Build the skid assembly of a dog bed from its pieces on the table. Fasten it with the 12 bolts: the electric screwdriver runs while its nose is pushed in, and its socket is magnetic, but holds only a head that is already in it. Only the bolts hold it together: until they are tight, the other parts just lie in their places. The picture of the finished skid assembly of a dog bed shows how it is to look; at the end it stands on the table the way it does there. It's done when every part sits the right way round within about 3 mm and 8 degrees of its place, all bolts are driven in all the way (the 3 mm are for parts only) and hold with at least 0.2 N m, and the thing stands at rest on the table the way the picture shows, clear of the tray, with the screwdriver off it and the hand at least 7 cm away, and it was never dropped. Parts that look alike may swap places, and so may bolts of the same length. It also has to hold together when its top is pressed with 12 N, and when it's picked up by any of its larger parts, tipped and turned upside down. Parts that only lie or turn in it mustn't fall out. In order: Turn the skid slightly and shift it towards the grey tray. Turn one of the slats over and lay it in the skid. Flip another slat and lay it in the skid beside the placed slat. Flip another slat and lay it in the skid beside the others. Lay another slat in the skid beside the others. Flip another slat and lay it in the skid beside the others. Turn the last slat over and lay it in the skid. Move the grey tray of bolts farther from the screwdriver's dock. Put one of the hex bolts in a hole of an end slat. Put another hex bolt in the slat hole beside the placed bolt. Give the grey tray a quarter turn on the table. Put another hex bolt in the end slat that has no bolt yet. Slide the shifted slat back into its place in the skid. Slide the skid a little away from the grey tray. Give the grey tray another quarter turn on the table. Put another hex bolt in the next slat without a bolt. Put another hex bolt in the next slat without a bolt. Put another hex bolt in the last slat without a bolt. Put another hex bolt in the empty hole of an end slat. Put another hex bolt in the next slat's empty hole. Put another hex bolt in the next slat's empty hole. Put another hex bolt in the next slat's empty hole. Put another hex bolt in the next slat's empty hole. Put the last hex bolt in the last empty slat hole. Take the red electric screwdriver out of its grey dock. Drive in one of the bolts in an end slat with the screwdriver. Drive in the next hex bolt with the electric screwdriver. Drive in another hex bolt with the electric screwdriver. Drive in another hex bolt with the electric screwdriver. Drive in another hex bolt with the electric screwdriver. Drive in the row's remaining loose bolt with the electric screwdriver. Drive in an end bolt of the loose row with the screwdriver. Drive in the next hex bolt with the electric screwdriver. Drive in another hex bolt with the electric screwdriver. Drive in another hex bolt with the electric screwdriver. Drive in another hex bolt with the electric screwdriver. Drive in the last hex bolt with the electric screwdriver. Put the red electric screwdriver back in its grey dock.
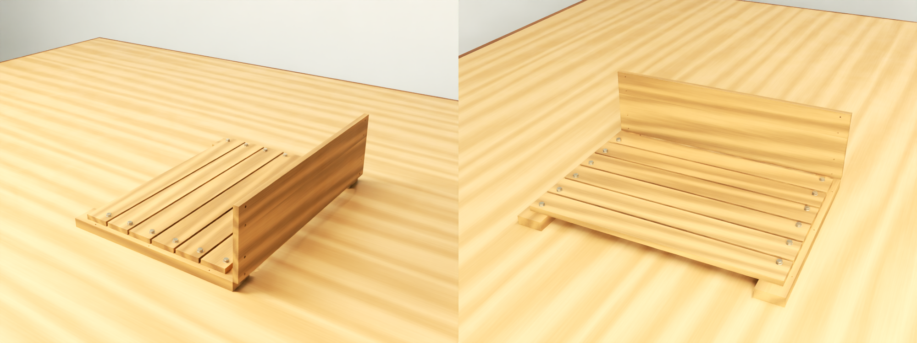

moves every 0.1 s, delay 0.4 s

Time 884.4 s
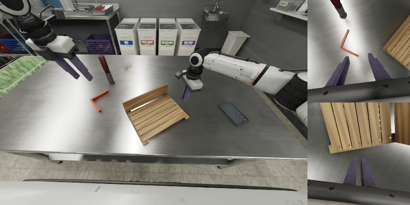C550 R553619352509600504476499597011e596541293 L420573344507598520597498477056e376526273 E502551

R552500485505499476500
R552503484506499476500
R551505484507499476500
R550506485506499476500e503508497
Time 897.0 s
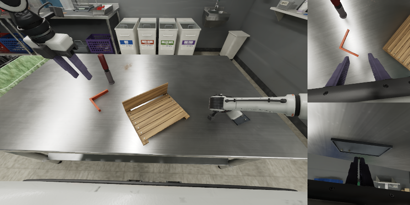C550 R621619339577559524471499596006e614540279 L419570344507598520597498477056e376525273 E502551

R450495508495502521500e492494508
R449496507495501521500
R449495507495501521500
R449498506494501521500
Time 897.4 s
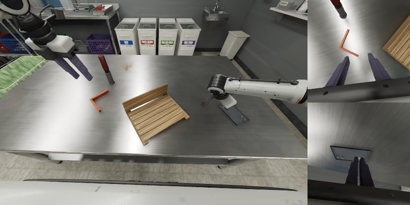C550 R600616342556582516473500596006e612537282 L420572344507598520597498477056e376526273 E502551

R449499507495501520500
R448499507495501520500
R448499507495501521500e488505508
R448501507495501522500
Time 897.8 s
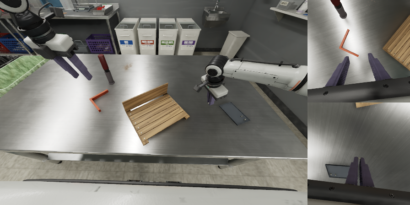C550 R578614345527596507475500597006e608535285 L419571344507598520597498477056e376525273 E502551

R452504507496501520500
R458506507497501517500
R468507505498501513500
R479507503499501508500
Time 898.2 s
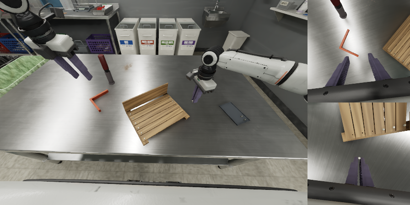C550 R554614348496600499476500597006e602539289 L420571344507598520597498477056e376525273 E502551

R489505502499501504500
R496502501
hold
hold
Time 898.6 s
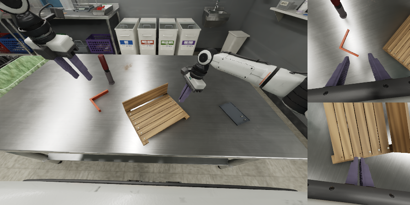C550 R539617350476597495478499597006e597545291 L420571344507598520597498477056e376525273 E502551

hold
hold
hold
hold
hold
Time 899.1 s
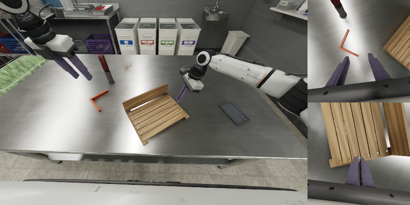C550 R538618350475597495478500598006e596545292 L420571344507598520597498477056e376525273 E502551

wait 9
R499501500
R500506499
R500512499
R500516500
R500515501
R500512500e499502500
R500508500
R500503502
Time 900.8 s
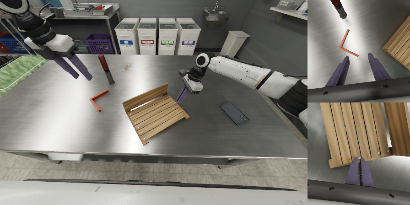C550 R538622350475597495478500598006e596547292 L420571344507598520597498477056e376525273 E502551

hold
R499500501
R498500500
R498500499
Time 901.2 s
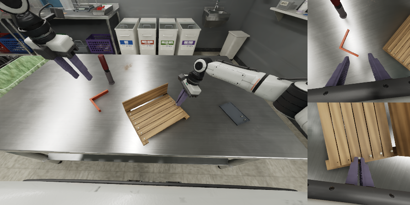C550 R538626350475597495478500598006e595548292 L420571344507598520597498477056e376525273 E502551

R499500498
R500500498
R501500498
R502501498
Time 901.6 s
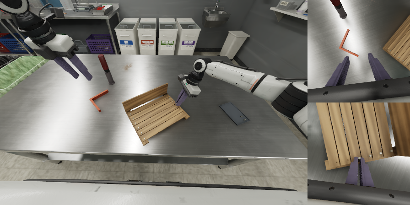C550 R538626350475597495478500598006e595548292 L419571344507598520597498477056e376525273 E502551

R502501500
hold
R501500501
R501500502
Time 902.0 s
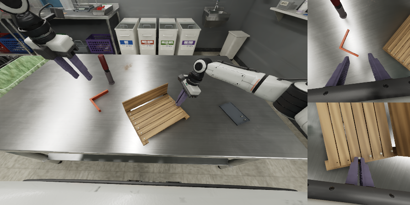C550 R538626350475597495478499598006e596548291 L420571344507598520597498477056e376525273 E502551

R500500502
R500501501501500500500
R500502500
R500501499
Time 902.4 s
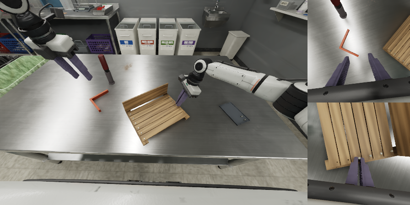C550 R538626350474597495478500598006e595549292 L420571344507598520597498477056e376525273 E502551

hold
hold
hold
hold
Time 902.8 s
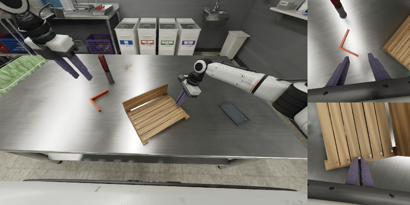C550 R538627350474597495478499598006e596549291 L420571344507598520597498477056e376525273 E502551

hold
hold
R500500500500500500514
R500500500500500500505
